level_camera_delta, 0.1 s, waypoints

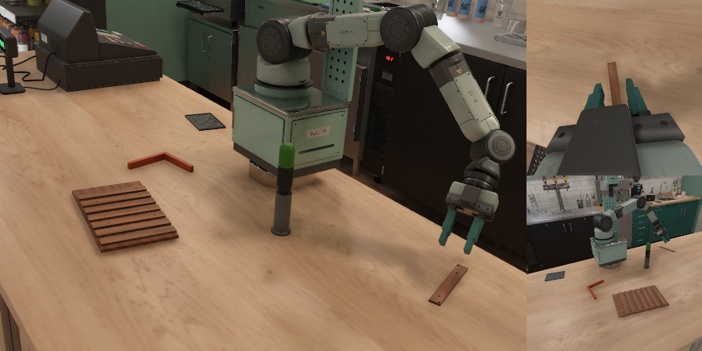R 435 641 1128, -38 72 -57, -83 0 56, 41. Camera 736, 2 41 91, 100 -6 0

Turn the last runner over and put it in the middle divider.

R506522497499501500500
